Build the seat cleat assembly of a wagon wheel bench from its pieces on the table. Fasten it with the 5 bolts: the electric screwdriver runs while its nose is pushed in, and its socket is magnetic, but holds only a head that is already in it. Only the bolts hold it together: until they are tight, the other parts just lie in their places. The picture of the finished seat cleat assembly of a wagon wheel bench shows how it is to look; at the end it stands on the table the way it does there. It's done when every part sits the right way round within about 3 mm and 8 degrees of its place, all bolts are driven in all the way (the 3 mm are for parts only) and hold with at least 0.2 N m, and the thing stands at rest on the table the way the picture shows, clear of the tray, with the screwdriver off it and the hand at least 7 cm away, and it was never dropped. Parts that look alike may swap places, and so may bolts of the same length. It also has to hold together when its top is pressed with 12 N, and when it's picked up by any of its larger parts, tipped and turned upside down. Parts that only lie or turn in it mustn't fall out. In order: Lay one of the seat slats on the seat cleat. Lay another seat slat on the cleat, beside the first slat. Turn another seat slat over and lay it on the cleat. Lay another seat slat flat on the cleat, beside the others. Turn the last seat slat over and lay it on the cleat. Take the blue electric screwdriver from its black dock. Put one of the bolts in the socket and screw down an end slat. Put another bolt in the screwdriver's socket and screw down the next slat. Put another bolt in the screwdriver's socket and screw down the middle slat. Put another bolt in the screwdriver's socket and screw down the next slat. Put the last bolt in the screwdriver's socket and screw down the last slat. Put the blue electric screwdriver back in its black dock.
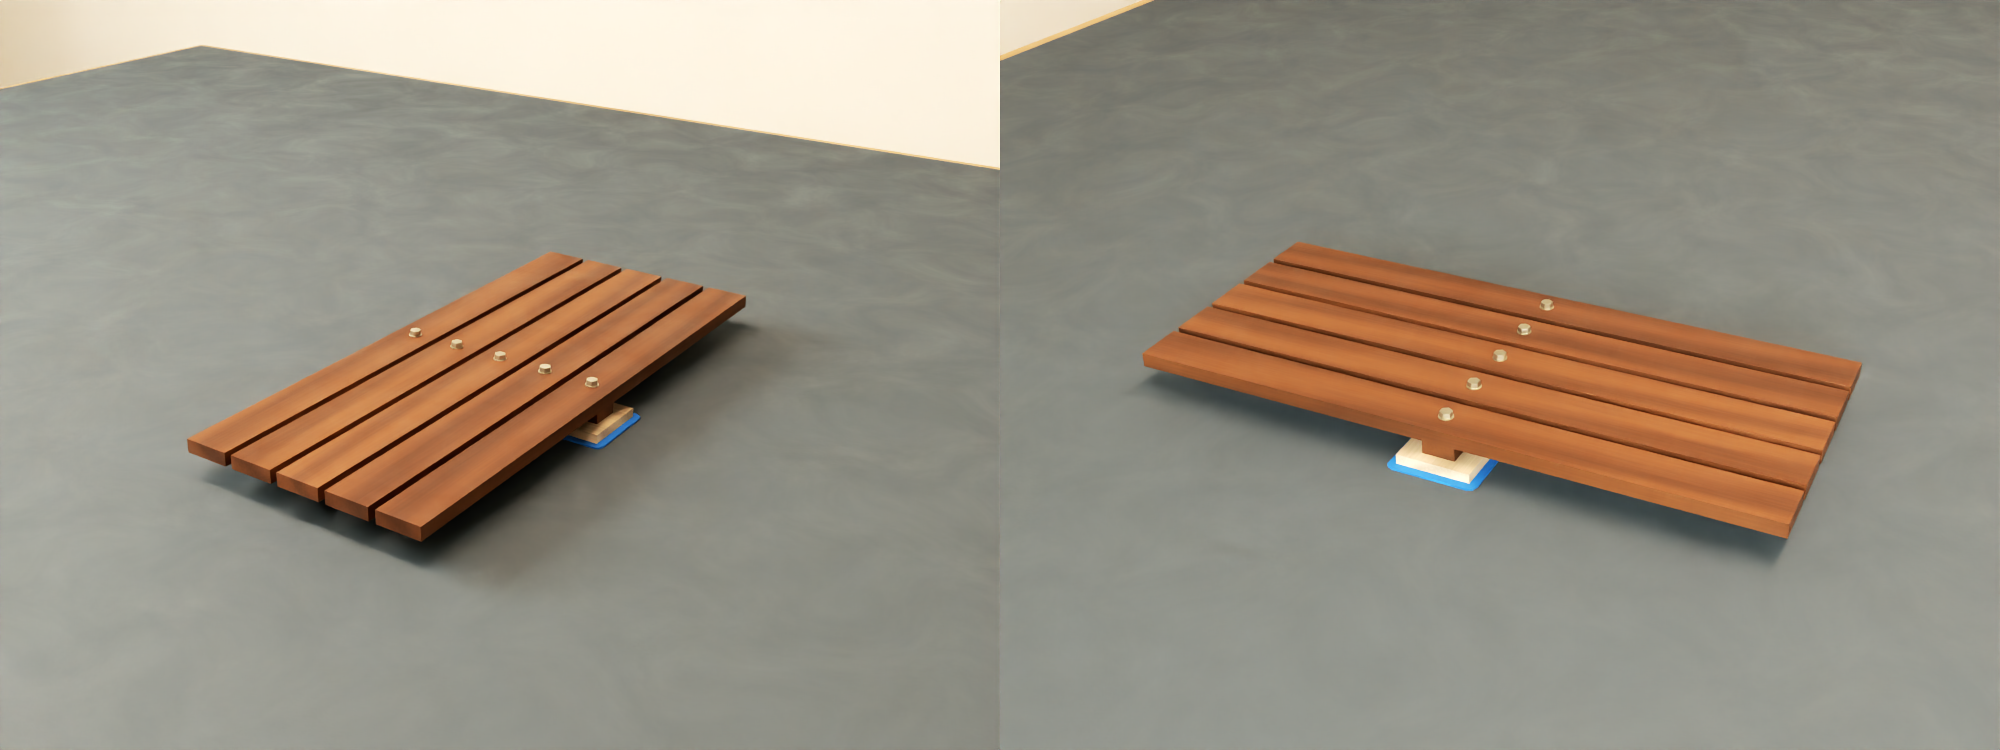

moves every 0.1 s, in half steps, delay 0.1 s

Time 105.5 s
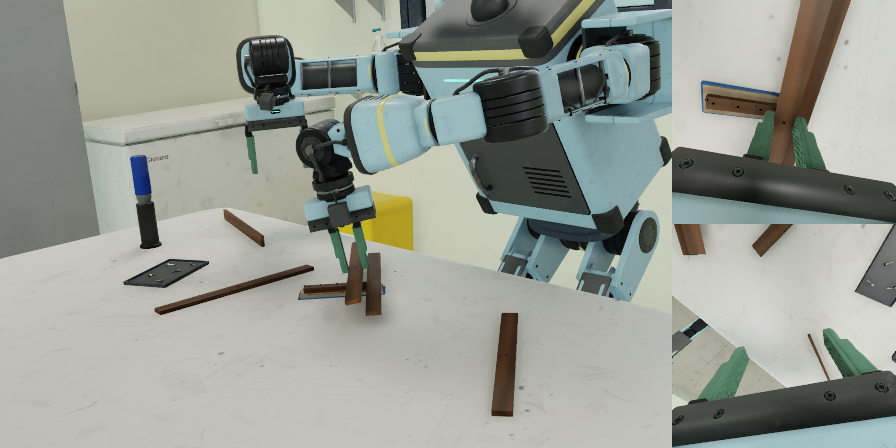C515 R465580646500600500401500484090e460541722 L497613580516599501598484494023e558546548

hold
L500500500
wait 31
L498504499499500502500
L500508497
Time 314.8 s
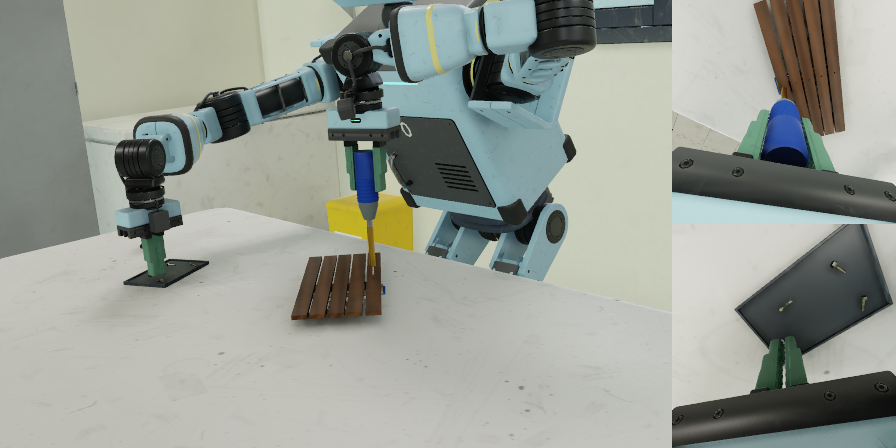C515 R405618615500600501572499569006e434556686 L505579579499600499415500553036e578518555

L500502500
L500502500
L500502500
L500502500
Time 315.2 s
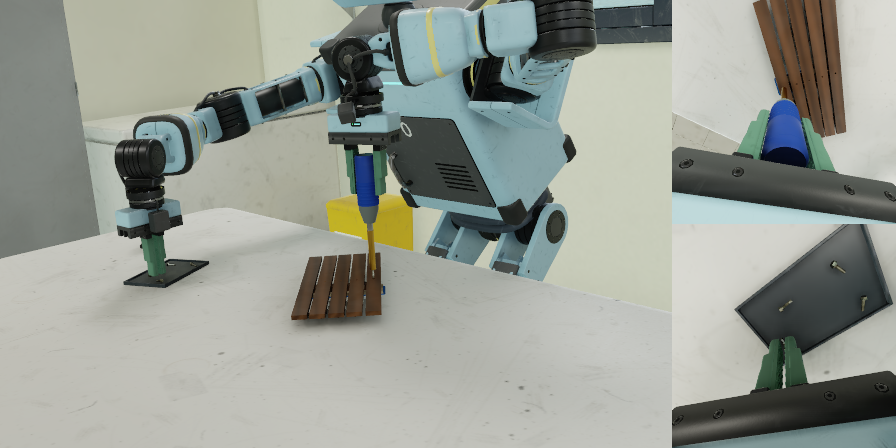C515 R405618615500600501572499569006e434556686 L505581579499600499415500553036e578518555

L500502500
L499502502
L499502502
L500504500
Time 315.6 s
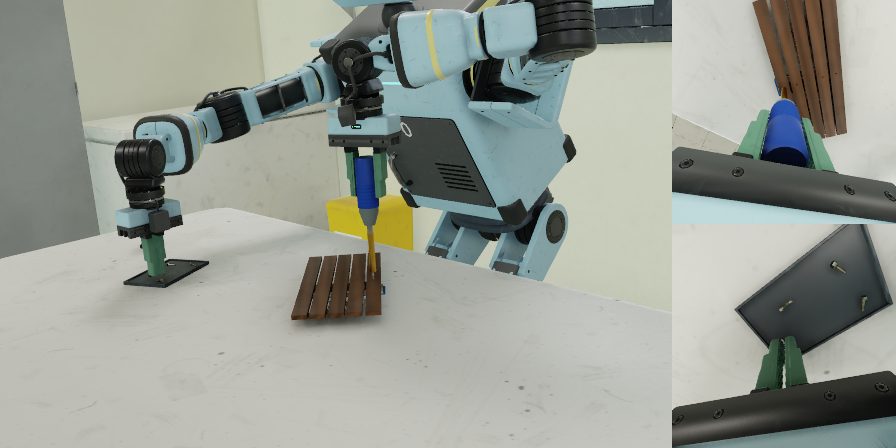C515 R405618615500600501572499569006e434556686 L505582579499600499415500553036e578519555

L500504500
L500504500
L500502500
L500502500
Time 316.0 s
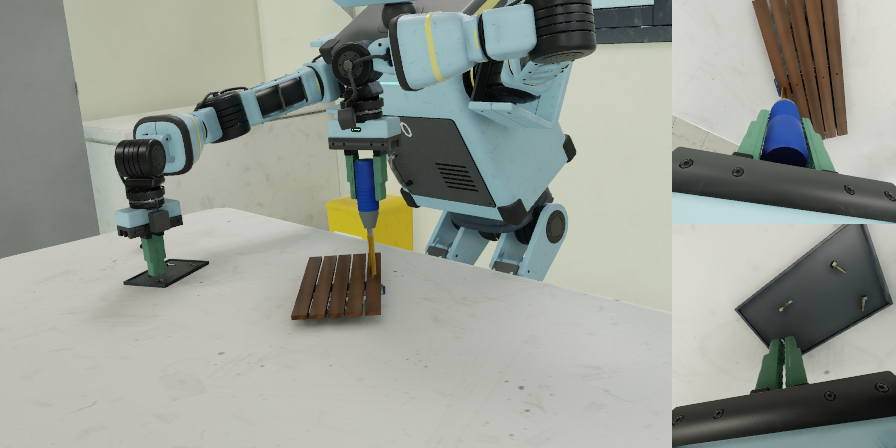C515 R405618615500600501572499569006e434556686 L505583579499600499415500553036e578519555

L500502500
L500504500
L500498500
hold
hold
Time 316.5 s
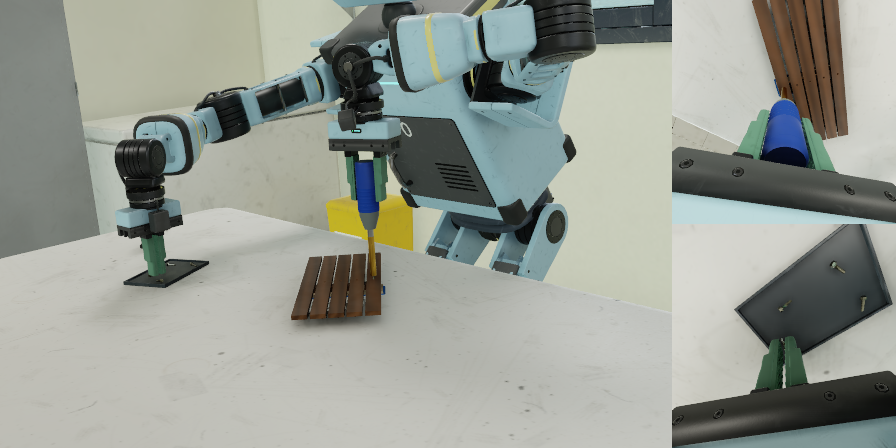C515 R405618615500600501572499569006e434556686 L505583579499600499415500553036e578520555

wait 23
L500500500
L499506502
L499510502
L500512500
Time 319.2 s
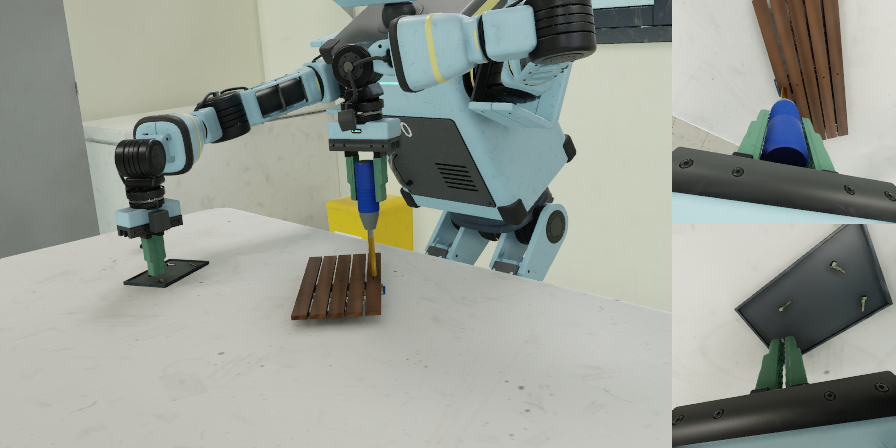C515 R405618615500600501572499569006e434556686 L505583579499600499415500553036e578520555

L500512500502500501500
hold
hold
hold
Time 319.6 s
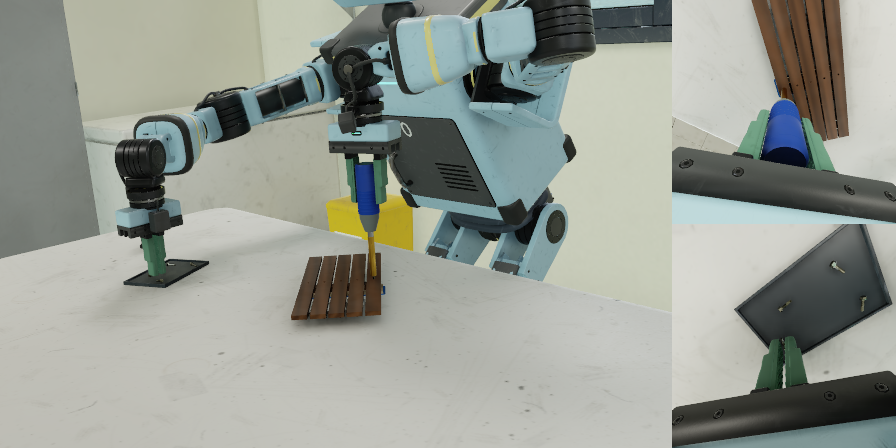C515 R405618615500600501572499569006e434556686 L505584579499600499415500553036e578520554

hold
hold
hold
L500510500
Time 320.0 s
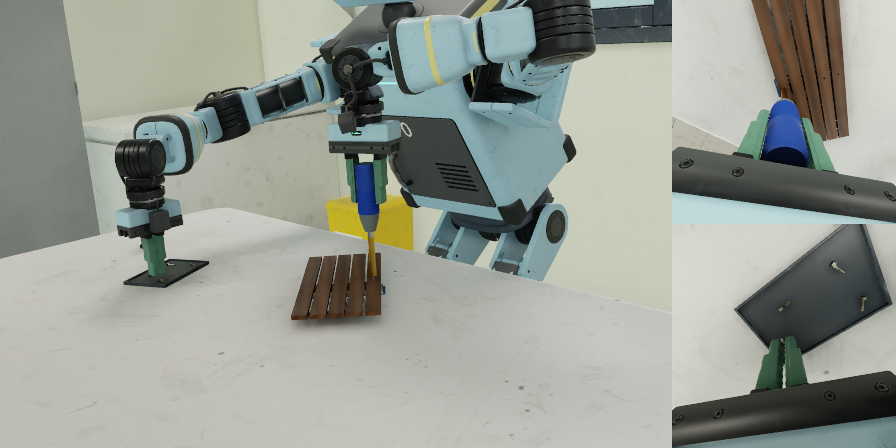C515 R405618615500600501572499569006e434556686 L505584579499600499415500553036e578520554

hold
hold
hold
hold
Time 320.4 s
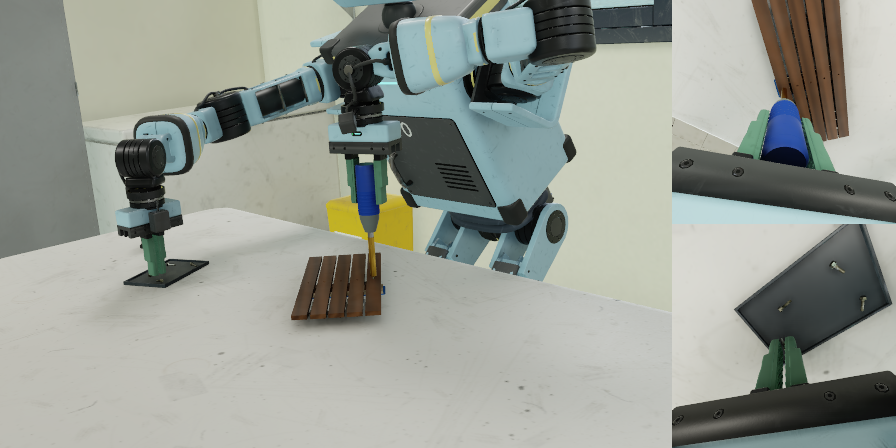C515 R405618615500600501572499569006e434556686 L505584579499600499415500553036e578520554

hold
hold
hold
L500510500
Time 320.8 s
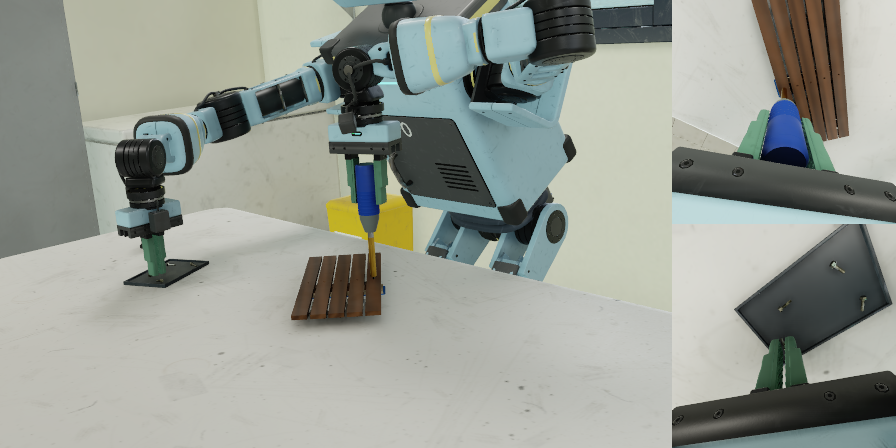C515 R405618615500600501572499569006e434556686 L505584579499600499415500553036e578520554

hold
hold
hold
hold
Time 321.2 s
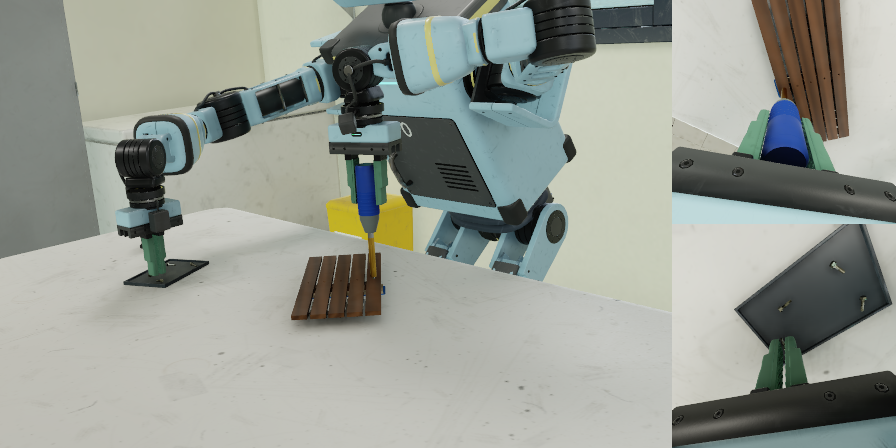C515 R405618615500600501572499569006e434556686 L505585579499600499415500553036e578520554

L501510498
hold
L500510500
hold
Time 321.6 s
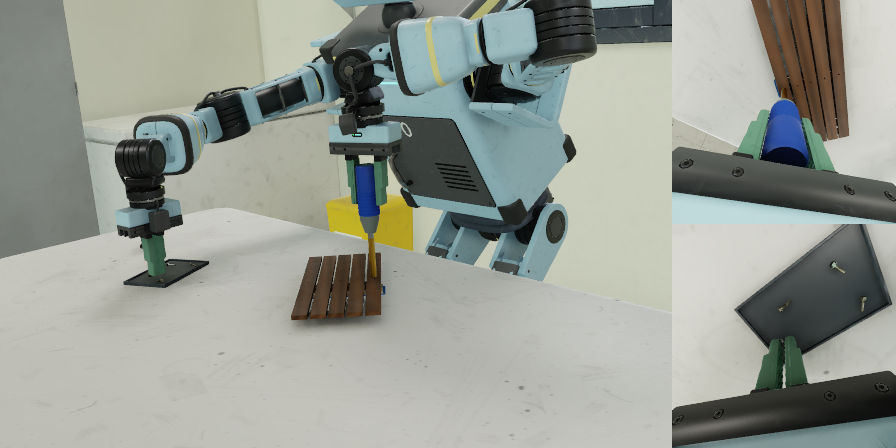C515 R405618615500600501572499569006e434556686 L505585579499600499415500553036e578521554

hold
hold
hold
hold
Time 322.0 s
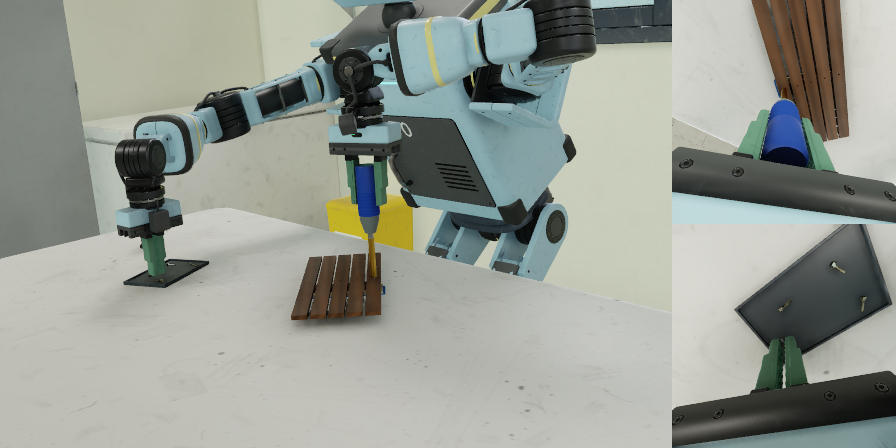C515 R405618615500600501572499569006e434556686 L505585579499600499415500553036e578520554

hold
hold
L500510500
hold
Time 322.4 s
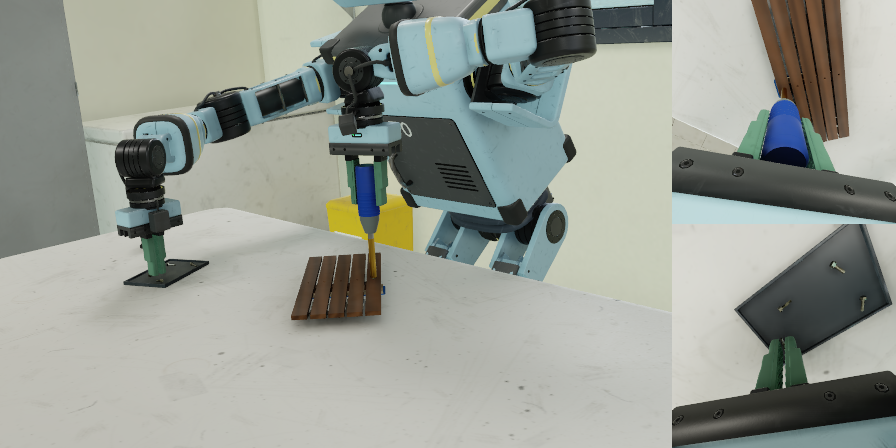C515 R405618615500600501572499569006e434556686 L505585579499600499415500553036e578520554

hold
hold
hold
hold
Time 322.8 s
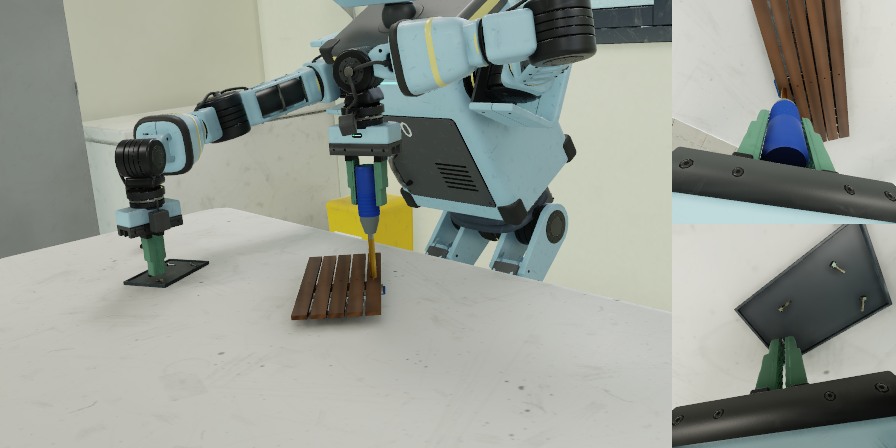C515 R405618615500600501572499569006e434556686 L505585579499600499415500553036e578521554

L500510500
hold
hold
L500510500
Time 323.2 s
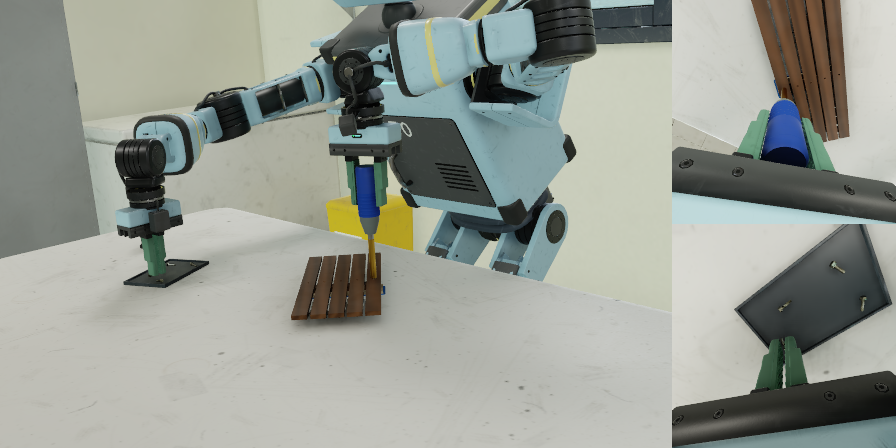C515 R405618615500600501572499569006e434556686 L505585579499600499415500553036e578521554

hold
hold
L500510500
hold
